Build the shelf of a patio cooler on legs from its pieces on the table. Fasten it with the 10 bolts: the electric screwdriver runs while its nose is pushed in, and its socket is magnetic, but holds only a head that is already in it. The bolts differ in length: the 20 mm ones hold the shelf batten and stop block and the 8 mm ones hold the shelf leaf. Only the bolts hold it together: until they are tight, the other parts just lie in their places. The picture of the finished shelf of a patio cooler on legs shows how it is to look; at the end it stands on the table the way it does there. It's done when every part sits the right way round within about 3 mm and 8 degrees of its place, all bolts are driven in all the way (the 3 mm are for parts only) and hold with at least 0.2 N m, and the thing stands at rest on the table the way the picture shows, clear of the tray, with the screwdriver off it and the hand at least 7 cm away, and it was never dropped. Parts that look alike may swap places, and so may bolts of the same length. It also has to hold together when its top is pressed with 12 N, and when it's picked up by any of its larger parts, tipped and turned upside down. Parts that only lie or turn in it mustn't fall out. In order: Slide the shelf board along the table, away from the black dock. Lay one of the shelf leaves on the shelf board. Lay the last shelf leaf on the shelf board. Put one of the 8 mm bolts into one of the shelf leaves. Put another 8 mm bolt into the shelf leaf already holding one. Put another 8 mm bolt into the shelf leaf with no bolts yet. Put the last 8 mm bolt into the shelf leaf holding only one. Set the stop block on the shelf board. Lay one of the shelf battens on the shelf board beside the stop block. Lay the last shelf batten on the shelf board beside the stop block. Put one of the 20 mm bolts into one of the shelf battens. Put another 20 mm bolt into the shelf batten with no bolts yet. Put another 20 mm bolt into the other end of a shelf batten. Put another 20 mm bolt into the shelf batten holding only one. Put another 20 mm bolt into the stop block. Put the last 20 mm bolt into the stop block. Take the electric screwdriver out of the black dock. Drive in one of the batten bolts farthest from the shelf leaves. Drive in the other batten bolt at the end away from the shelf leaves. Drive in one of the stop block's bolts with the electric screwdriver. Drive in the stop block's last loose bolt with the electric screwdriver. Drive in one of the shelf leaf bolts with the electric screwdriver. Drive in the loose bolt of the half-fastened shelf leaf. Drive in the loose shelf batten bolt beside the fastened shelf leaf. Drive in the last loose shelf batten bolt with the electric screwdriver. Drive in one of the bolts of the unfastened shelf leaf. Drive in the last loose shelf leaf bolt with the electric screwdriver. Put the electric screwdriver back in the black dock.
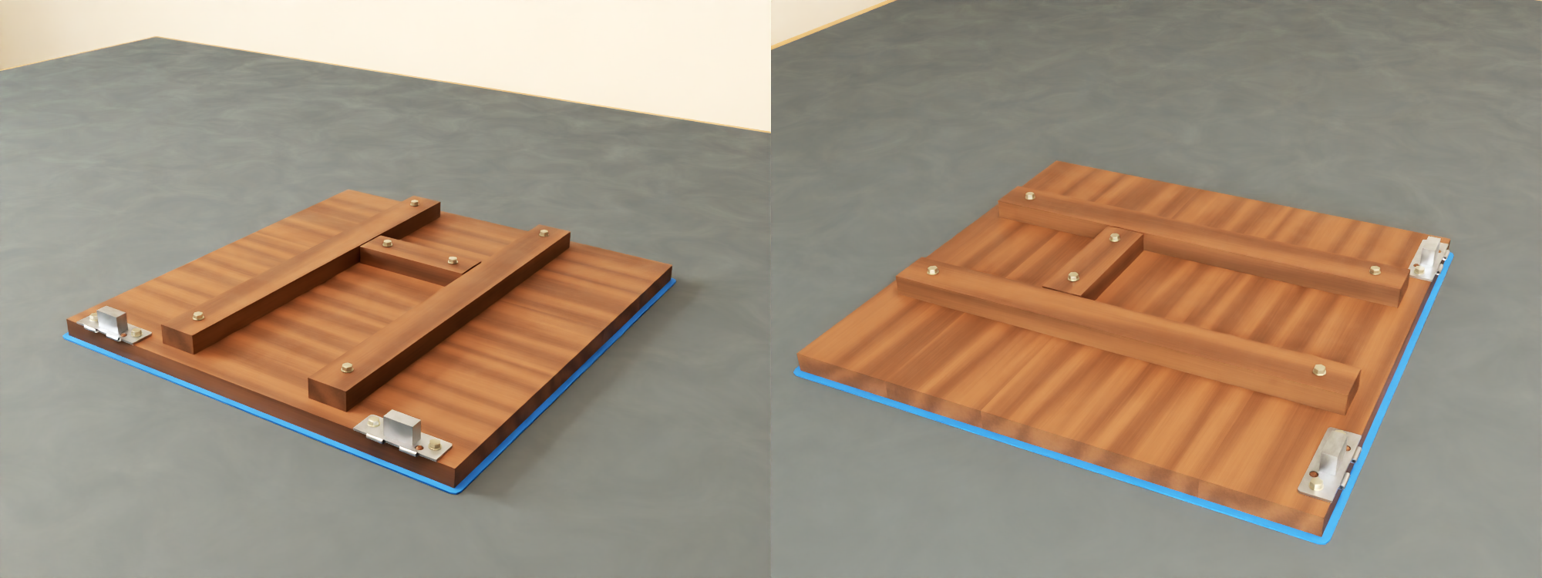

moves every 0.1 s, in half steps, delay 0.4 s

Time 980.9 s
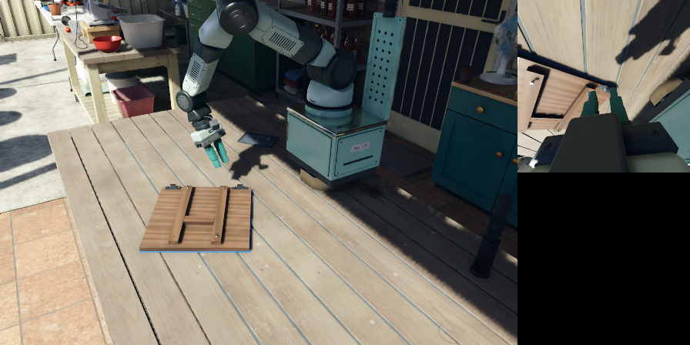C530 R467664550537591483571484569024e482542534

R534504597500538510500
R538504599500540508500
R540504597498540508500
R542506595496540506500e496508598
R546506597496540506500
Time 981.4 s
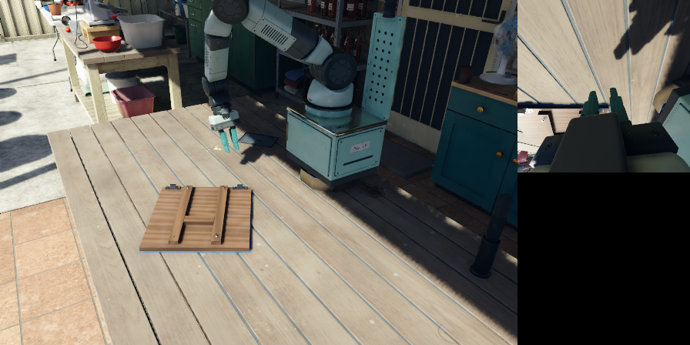C530 R475665579519595475593490536024e478538559

R550508591494538506500
R552510589494534506500
R554514589494530504500
R554518589494528502500
R550524583496522502500
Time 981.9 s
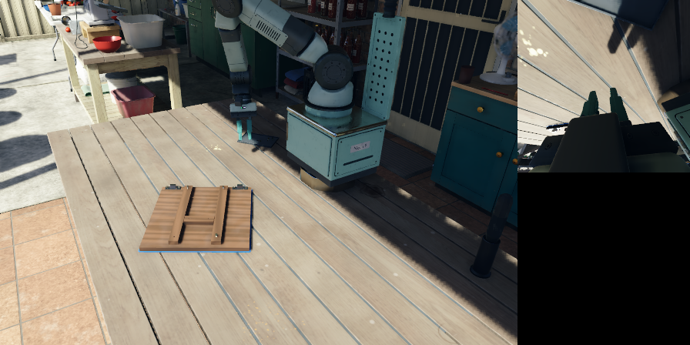C530 R487666604503595469600497500024e478540586

R546530573496514502500e514548576
R535534553498508500500
R525538531498506500500
R510532514
R504524504
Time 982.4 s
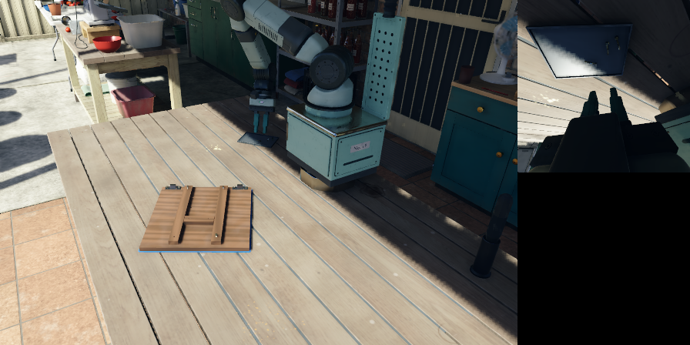C530 R499670624492593465597500477024e482547607

R500514500
R500508500
hold
hold
hold
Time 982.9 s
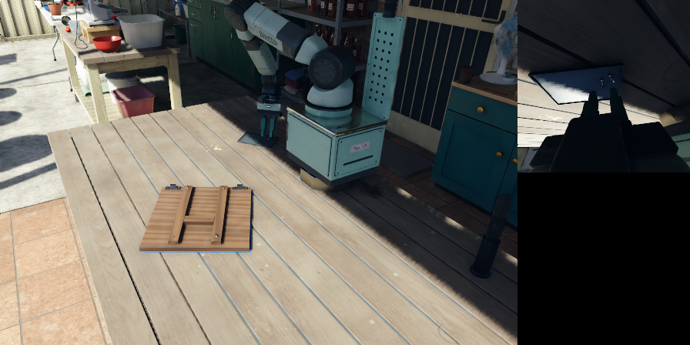C530 R505679632490592463596500473024e483557618

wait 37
R500500500500500500485
hold
R502502500
R502506500
R502510500
R502510500
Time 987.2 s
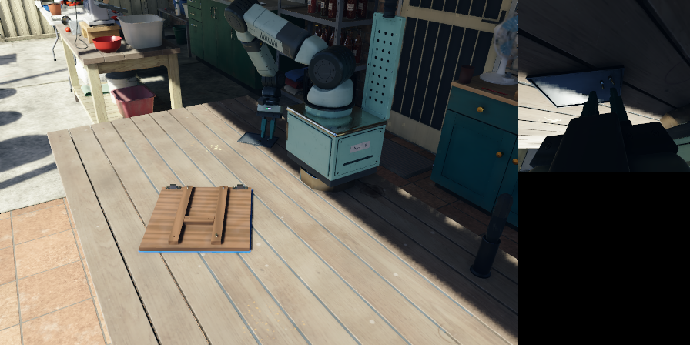C530 R505679632490593464596500473024e483557618

R502508500
hold
R500502502
hold
R500500500500500500492
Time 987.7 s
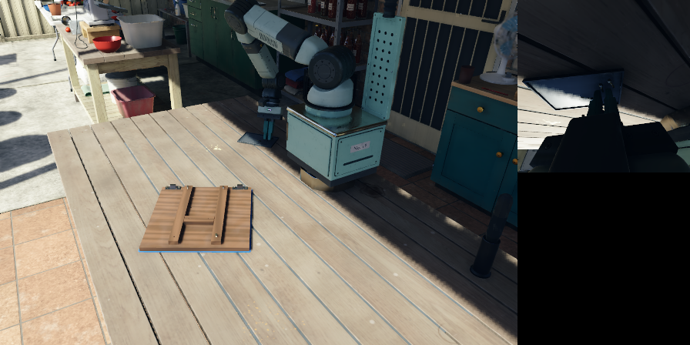C530 R506681632490593464596500473008e483559619

hold
hold
hold
hold
hold
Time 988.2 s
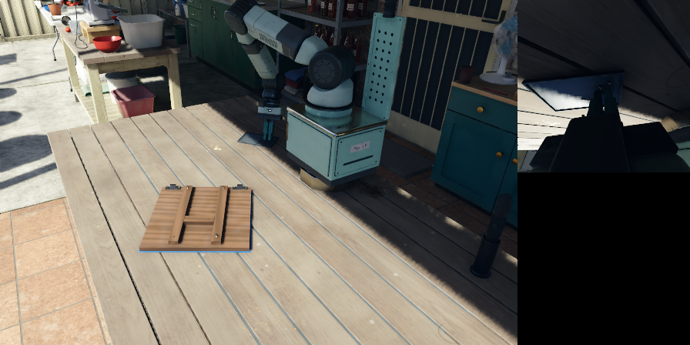C530 R506682632490593464596500473002e483559619

hold
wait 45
R500494500
R498480498
R494464492500498500500
R482454480502494500500
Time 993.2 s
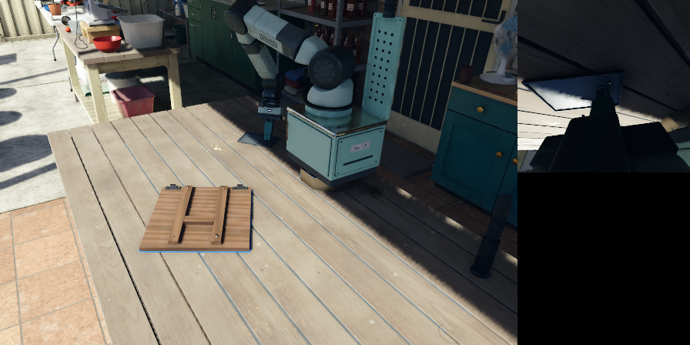C530 R506682632490593464596500473002e483559619

R465456463504486500500
R447466441506474500500
R432476424508460502500
R430488418510450502500e469472391
R430494416508444502500
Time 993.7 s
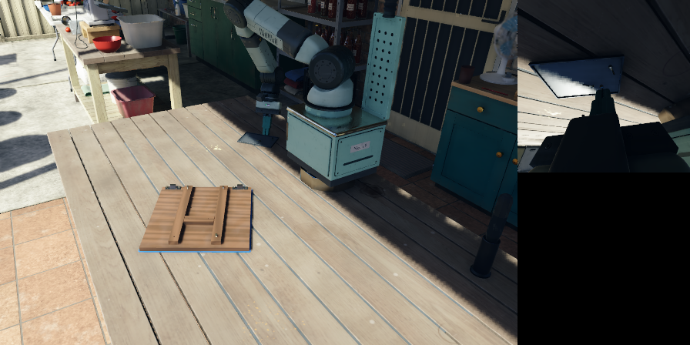C530 R503674630491593465597500475002e483553615

R436496416508442500500
R438494415506442500500
R442496413504442498500
R444498411502442498500
R446500411502442496500
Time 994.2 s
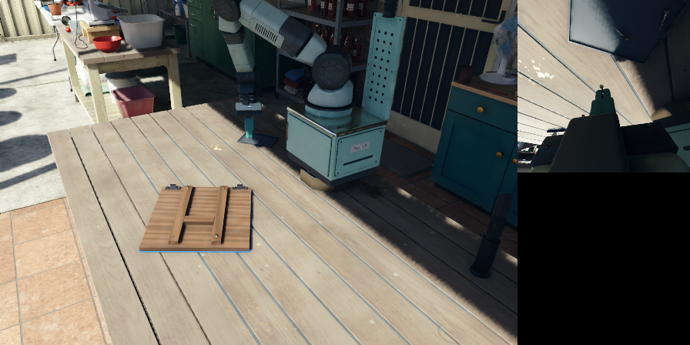C530 R484669608505596471598502522002e476542584

R448502409500442496500
R452506407498442494500e500520408
R452508401494442494500
R456508403494446492500
R456512405492450492500
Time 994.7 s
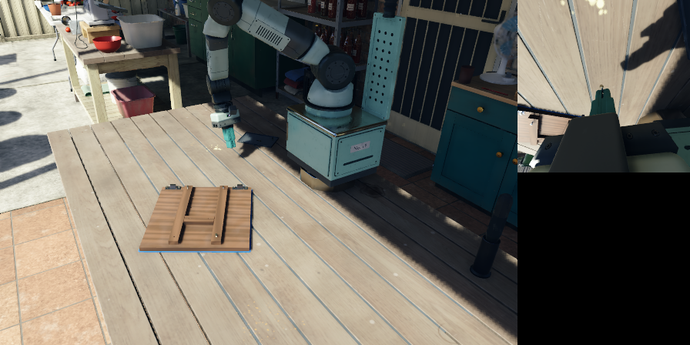C530 R469669585521596480573498568002e475542559

R462522413494462494500
R468534427494474496500
R481542452496486498500
R491544476498494498500e488542484
R496534492
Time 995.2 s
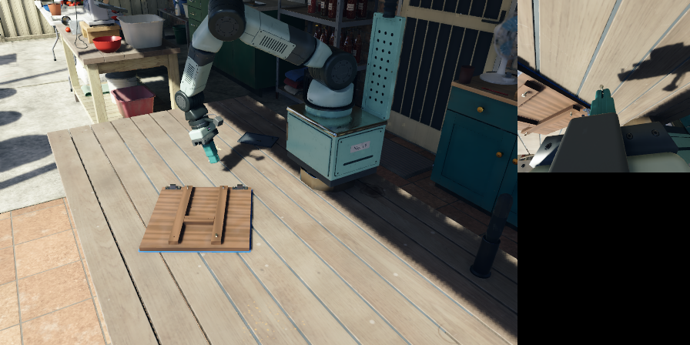C530 R458671562533593488537499593002e475548543

R498522498
R500512500
R500508500500500500522
hold
hold
